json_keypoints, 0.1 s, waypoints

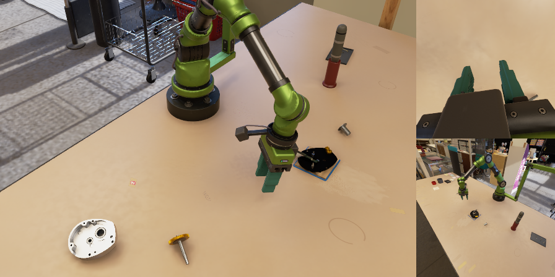R 401 -189 81, -11 -13 -99, 78 -62 0, 43. Camera 749 -820 841, -48 57 -66, 77 64 0
{"arm": {"points": [413.8, -173.7, 199.7, 376.3, -169.6, 81.5, 425.8, -209.3, 81.4]}}

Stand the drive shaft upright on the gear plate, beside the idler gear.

{"arm": {"points": [400.3, -253.4, 199.5, 373.5, -231.3, 80.3, 401.3, -288.3, 80.4]}}
